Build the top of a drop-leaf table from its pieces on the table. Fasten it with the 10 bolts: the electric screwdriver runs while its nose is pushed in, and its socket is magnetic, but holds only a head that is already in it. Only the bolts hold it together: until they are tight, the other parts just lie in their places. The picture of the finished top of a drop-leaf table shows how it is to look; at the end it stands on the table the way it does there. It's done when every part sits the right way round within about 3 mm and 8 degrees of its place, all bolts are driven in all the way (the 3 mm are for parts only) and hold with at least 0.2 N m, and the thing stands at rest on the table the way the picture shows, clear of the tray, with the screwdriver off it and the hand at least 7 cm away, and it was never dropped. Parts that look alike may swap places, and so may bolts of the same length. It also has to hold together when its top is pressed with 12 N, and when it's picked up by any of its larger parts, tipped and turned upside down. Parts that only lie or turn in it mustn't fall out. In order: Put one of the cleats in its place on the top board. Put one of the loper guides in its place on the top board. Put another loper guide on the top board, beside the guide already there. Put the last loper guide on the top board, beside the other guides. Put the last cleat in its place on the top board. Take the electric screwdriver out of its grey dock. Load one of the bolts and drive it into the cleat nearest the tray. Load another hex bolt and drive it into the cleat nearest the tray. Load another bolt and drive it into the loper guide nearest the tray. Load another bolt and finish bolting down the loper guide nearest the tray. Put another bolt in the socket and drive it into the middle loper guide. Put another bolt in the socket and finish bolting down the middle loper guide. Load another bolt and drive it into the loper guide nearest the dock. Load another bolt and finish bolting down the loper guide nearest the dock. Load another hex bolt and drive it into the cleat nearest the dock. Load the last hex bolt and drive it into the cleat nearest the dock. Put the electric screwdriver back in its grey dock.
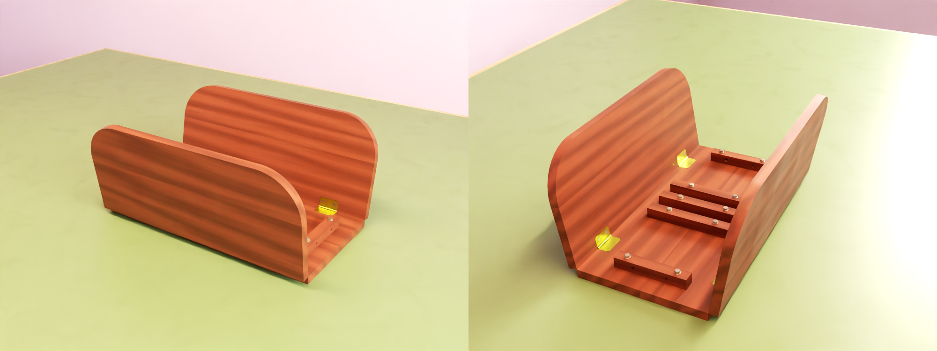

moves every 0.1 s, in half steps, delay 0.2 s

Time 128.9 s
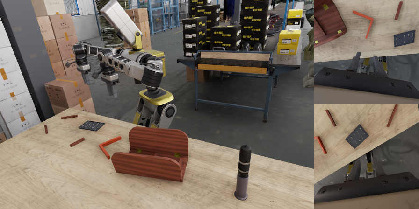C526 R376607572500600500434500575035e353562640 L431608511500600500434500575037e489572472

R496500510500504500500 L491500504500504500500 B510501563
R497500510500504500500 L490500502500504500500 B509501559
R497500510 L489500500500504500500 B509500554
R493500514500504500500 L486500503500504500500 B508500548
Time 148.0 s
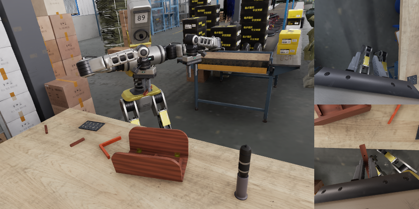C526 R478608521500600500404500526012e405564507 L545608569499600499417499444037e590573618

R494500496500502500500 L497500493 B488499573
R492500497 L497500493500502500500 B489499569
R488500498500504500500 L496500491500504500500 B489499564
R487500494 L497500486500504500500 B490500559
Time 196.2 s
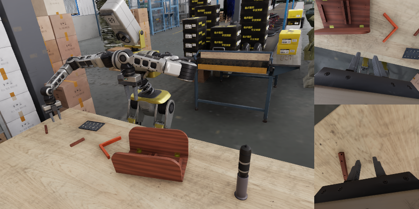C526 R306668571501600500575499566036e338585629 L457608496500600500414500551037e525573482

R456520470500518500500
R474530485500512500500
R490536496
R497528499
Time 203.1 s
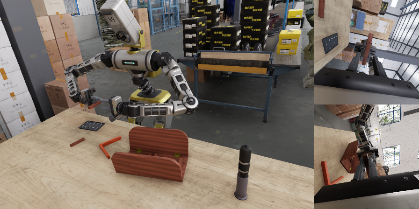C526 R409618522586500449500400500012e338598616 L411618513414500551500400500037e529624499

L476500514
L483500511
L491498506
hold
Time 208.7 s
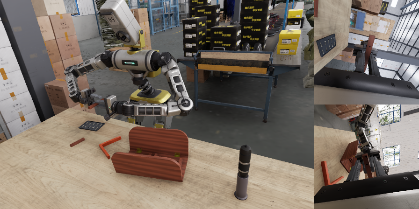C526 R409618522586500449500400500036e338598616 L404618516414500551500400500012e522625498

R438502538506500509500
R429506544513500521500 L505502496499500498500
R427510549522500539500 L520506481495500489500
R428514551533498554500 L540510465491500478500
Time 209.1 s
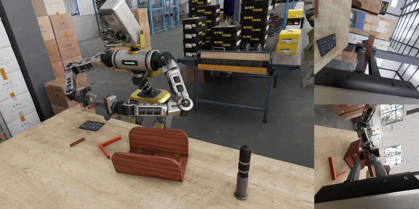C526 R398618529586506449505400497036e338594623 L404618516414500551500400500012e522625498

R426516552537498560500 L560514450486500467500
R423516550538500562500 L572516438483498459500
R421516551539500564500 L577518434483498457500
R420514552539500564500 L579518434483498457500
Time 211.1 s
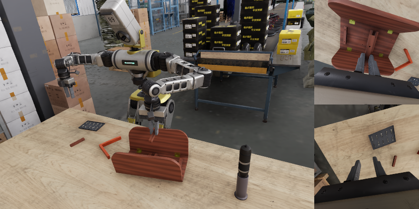C526 R348624563500600500586500449036e339579634 L484632449497600502404496528012e544585490

hold
hold
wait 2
L500500500
hold
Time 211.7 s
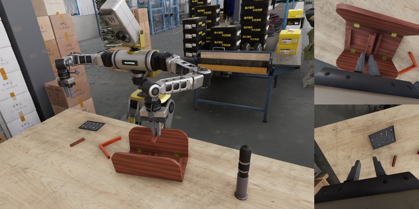C526 R348624563500600500586500449036e339579634 L486632447500600500404500528012e543585490

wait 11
L500508500
L500532500
L499556498
L499572498e501514502
L500580500
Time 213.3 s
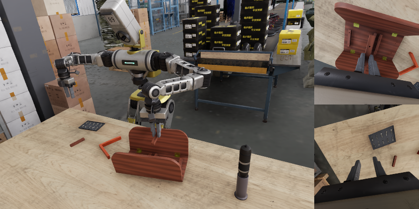C526 R348624563500600500586500449036e339579634 L486635447500600500404500528012e543586490

L502582499
L502580499
L500576500
L498566501
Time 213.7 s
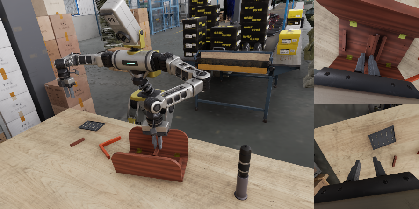C526 R348624563500600500586500449036e339579634 L486652447501600500404500528012e543590490

L498552501
L500536500
L500516500
hold
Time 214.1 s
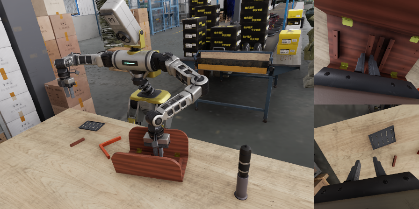C526 R348624563500600500586500449036e339579634 L486667447500600500404500528012e541596490

hold
hold
hold
hold
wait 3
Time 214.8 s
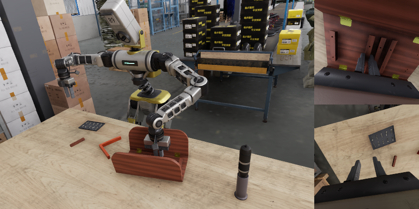C526 R348624563500600500586500449036e339579634 L486669447500600500404500528012e541596490

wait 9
L500504500
L498510501
L498510501
hold
hold
L500500500
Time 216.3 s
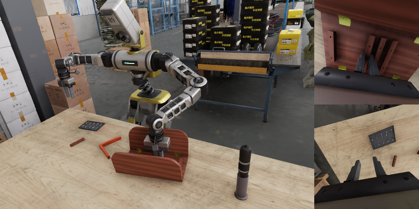C526 R348624563500600500586500449036e339579634 L485670447500600500404500528012e540596490

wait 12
L500508500
L500514500
L500510500
hold
hold
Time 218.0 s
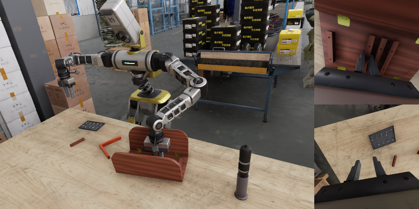C526 R348624563500600500586500449036e339579634 L485671447500600500404500528012e540597490

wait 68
R503498497 L500506500500500500514
R517494489 L500504500500500500507
R533486476e489494468 L500500500
R550478465
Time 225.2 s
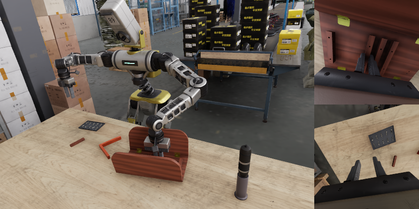C526 R348624563500600500586500449036e339579634 L485671447500600500404500528023e540597490

R563474457e483492431
R568472455
R568472455e490488416 L502496499
R567470453 L502482499e508500499
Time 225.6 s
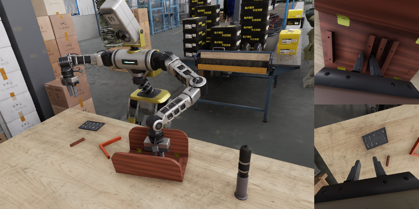C526 R358619556500600500586500449036e336578623 L485671447500600500404500528019e539596490

R567468453e502482409 L500464500500500500505
R566470456502500499500 L500442500e513484499
R563472459e513472421 L499420498500500500506
R549480467 L501410502e513476501
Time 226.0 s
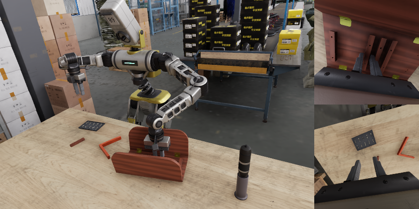C526 R373613545500600500586500449036e335576604 L485668447500600500404500528025e541594490

R535482475e511482459 L498396501500500500505
R517494489 L495400509e506466498
R505500496 L487410520502504499500
R500498500 L472422544502508499500
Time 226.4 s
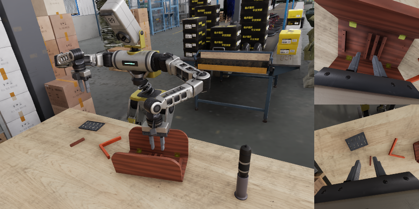C526 R385607538500600501586500449036e338571589 L485648447500600499404500528036e543589490

L462442567500510500500
L458452577500510500500
L455456581502510499500
L453456582503512501500
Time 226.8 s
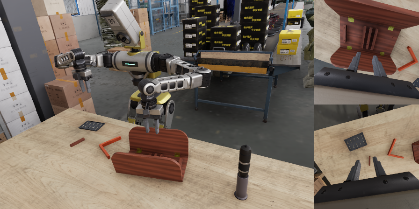C526 R385607538500600501586500449036e338571589 L480631456500600499406500533036e543584489

L452454580501512502500
L452454580500512500500
L452456578502512499500
L454456577502512499500e454462482
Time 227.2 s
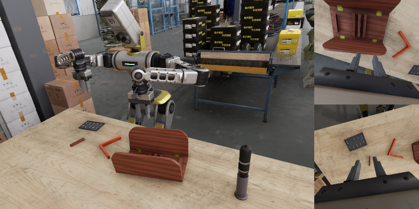C526 R385607538500600501586500449036e338571589 L469619476500600499409500542036e537581486

L457458576502510499500e457446485
Re499504498 L467466563500508500500e464452491
L475476545501506502500
L486488523503504501500
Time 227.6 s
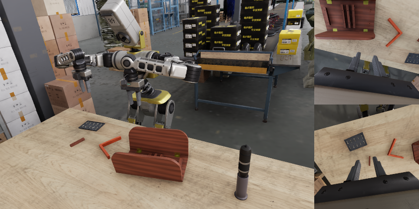C526 R385607538500600501586500449036e338570589 L460611491500600499413501549036e529574483

hold
L500500500
hold
hold
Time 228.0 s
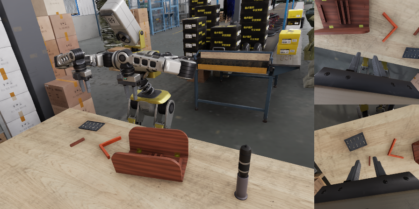C526 R385607538500600501586500449036e338571589 L457607497500600500414500551036e525570482

B500500502
R501500497 L504500500 B499500506
R505500491500498500500 L510500498500498500500 B498500513
R510500487500496500500 L514500498500496500500 B497500520
R514500486500494500500 L519500499500494500500 B496500527
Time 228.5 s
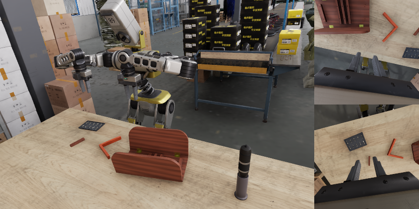C526 R386607537500600501586500449036e338571588 L458608497500600500414500551036e526570483

R514500486500494500500 L522500500500494500500 B495500533
R514500486500494500500 L520500503500494500500 B493500540
R514500486500494500500 L520500503500494500500 B492500546
R514500486500494500500 L520500503500494500500 B492499551
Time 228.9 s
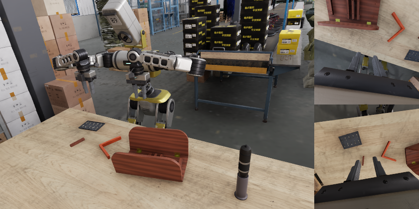C526 R394607530500600501592500460036e341571575 L470607498500600500408500540036e539571491

R513500488500494500500 L518500501500494500500 B492499556
R511500489500494500500 L514500503500494500500 B491499562
R513500490 L515500505 B490500566
R515500494498496501500 L516500507500496500500 B489500570
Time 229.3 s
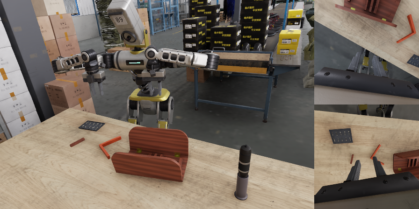C526 R409607520500600501598500479036e349571556 L490607505500600500402500521036e559571510

R513500495498496501500 L515500505 B488499574
R511500495500496500500 L510500504500496500500 B488499577
R509500496 L507500506 B488499579
R507500497500498500500 L507500506500498500500 B488499581
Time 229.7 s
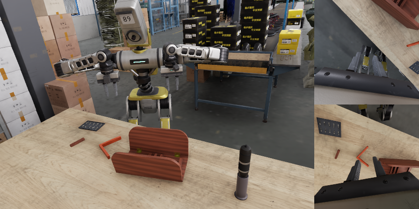C526 R431608513500600500600500504036e364571535 L513608518500600500400500497036e579572539

R506500498 L506500504 B487499582
R504500500499498498500 L503498503502498499500 B487499583
R504500500 L503498503 B487499583
B487499583
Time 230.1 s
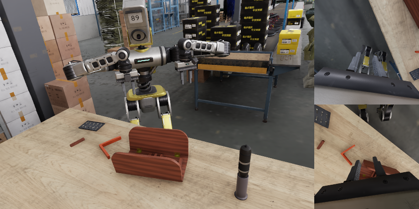C526 R455608512499600501596500530036e385570516 L533608539500600500404499471036e592572576

B487499582
R498498501 B488499581
R496500500 L498500496 B488499578
R495500498 L498502494 B488499576
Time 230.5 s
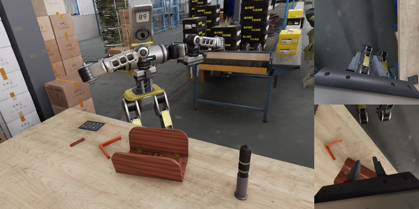C526 R478608518500600501585500553036e409571504 L546607564500600500415500447036e593572615

R493500499500502500500 L495500493499502498500 B489499573
R490500497500504500500 L495500493499504498500 B489500569
R490500496 L497500488500504500500 B490500564
R490500496500504500500 L497500488 B491500560
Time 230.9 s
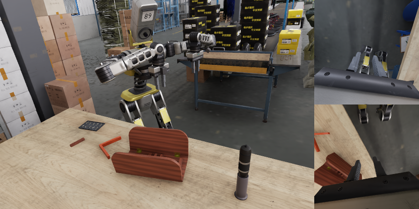C526 R496607528500600501570500571036e432571498 L552607588500600500430500429036e587572648

R489500494 L497500486500504500500 B492499555
R485500491500504500500 L496500484 B492499549
R485500491500504500500 L496500484500504500500 B493500544
R485500491500506500500 L498500484500506500500 B494500538
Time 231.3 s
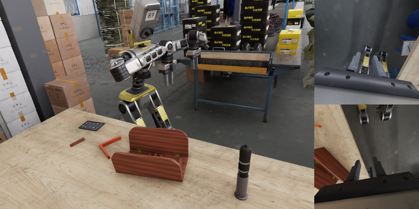C526 R507607538500600501558500581036e450571497 L553607606500600500442500419036e577572671

R486500493500506500500 L500500483500506500500 B495500531
R485500489500506500500 L499500481500506500500 B496500524
R482500488500506500500 L496500480500506500500 B497500518
R484500487500506500500 L498500479500506500500e505492481 B499500511
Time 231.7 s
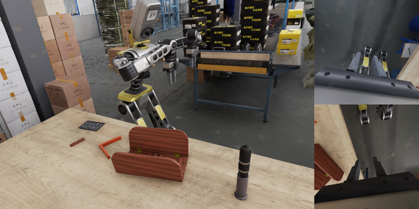C526 R511607543500600500551500586036e458571498 L552607615500600500449500414036e569571682

R484500487500506500500 L498500479500506500500 B501500505
R485500489500504500500 L499500481500506500500 B508500501
R488502492500504500500 L500500485 B520500499
R495502493 L502502488500502500500 B535500499
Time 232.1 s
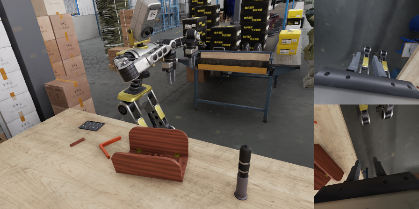C526 R510607543500600500552500585036e458571497 L551607614500600500448500415036e567570682

R500502496 B547500500
L503502497 B555500501
B558500500
B558500500
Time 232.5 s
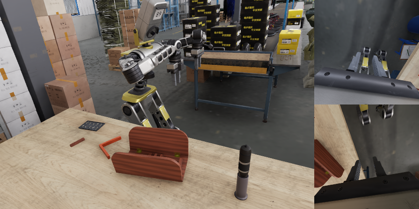C526 R519607535500600500554500584036e467572489 L562607605500600500446500416036e580570673

B553500500
B545500500
B533500500
B519500500
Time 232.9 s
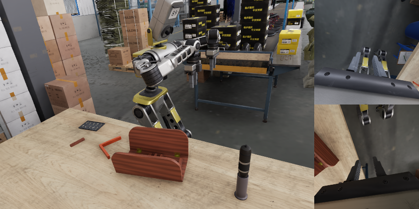C526 R541608521500600500554500584036e488572476 L584608591500600500446500416036e601570659

hold
hold
hold
hold
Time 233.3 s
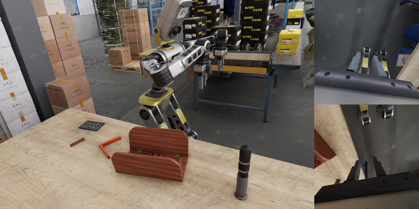C526 R550608516500600500554500584036e497572470 L593608586500600500446500416036e609570654

hold
hold
hold
hold
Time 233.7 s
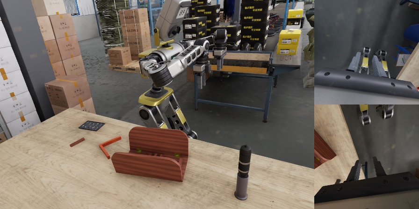C526 R549607517500600500554500584036e496572471 L592608587500600500446500416036e609570655

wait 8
B500500499
R497500499 L499500498 B501500495
R494500496500502500500 L499500492500502500500 B502500488
R488500492500504500500 L498500484500504500500 B503500481
R483500490500506500500 L499500481500506500500 B503500474
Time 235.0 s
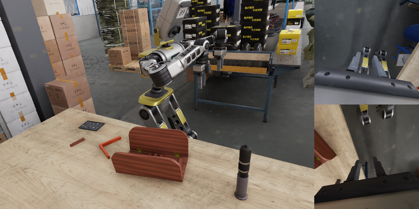C526 R548607516500600500554500584036e496572471 L592607586500600500446500416036e610570654

R483500490500506500500 L496500480500506500500 B504500468
R484500492500506500500 L494500481500506500500 B505500462
R484500492500506500500 L495500483500506500500 B507500456
R484500492500506500500 L495500483500506500500 B507499450
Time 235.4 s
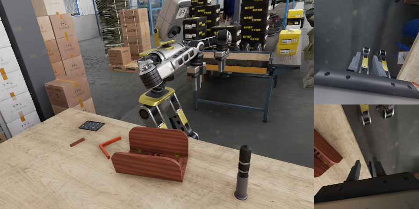C526 R540607510500600500563500577036e483572470 L591607574500600500436500423036e615570640

R483500494500506500500 L495500483500506500500 B508499445
R483500496500504500500 L494500485500504500500 B509500440
R486500497500504500500 L495500487500504500500 B509500436
R488500498500504500500 L495502487500504500500 B509499432
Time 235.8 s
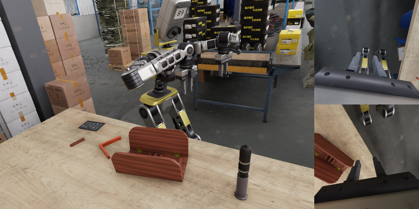C526 R525607502500600500577500563036e463572472 L588607555500600500423500437036e622570616

R486500497500504500500 L491500489500504500500 B510499428
R486500497500504500500 L492500490500504500500 B511499424
R489500500500504500500 L494500491500504500500 B511499422
R492500501 L495500493 B512499420
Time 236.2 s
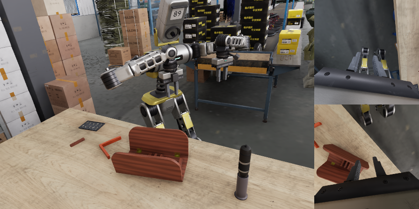C526 R505607495500600500590500543036e438573480 L579607532500600500410500457036e626570584

R494500502500502500500 L494500496499502498500 B512500418
R496500502 L497500497 B512500417
R496500502 L497500499500502500500 B512499417
R494500502 L497500499 B512499417
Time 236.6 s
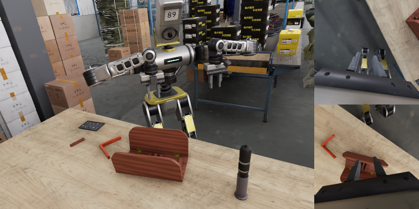C526 R482607494500600500598500518036e413573496 L563608509500600500402500482036e622569548

L497500499 B511499417
R500500500 B511499418
R502500499 B512499420
R503500497 L503500501 B512499422
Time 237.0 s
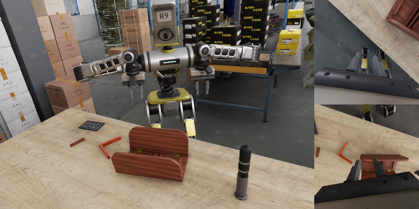C526 R460607498500600500600500492036e394573519 L542608492500600500400500509036e609569514

R505500496 L507500501498498501500 B511499425
R505500496500498500500 L507500501 B510499428
R507500495 L507500501500496500500 B509499431
R508500493502498499500 L509500501 B509500436
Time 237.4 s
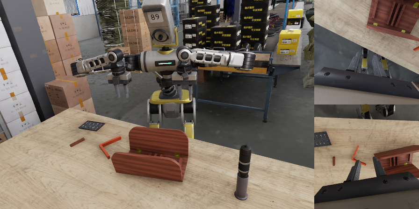C526 R442607506500600500595500469036e382573541 L521608481500600500405500532036e590569487

R507500491502496499500 L513500501500496500500 B509500441
R509500490500494500500 L515500500 B508500445
R509500490 L513500501500496500500 B507499450
R507500491500496500500 L513500501500496500500 B506499456
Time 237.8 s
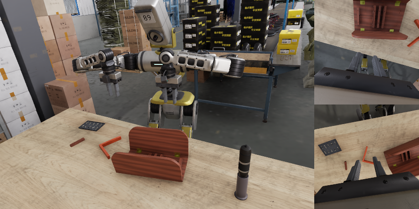C526 R430607514501600500588499452036e378573560 L503608476500600500412500548036e572570469

R508500488500496500500 L516500498500494500500 B505500462
R511500485500494500500 L518500497500494500500 B504500468
R512500482500494500500 L518500497500494500500 B504500475
R508500484500494500500 L518500497500494500500 B503500482
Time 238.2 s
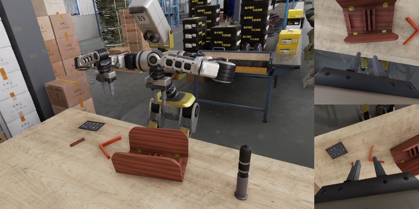C526 R422607521501600500582499443036e377573573 L491608475500600500418500557036e559570459

R508500484500494500500 L518500497500494500500 B502500488
R511500485500494500500 L521498498500494500500 B501500494
R511500485500496500500 L519498499500496500500
R507500486500496500500 L516500498500496500500
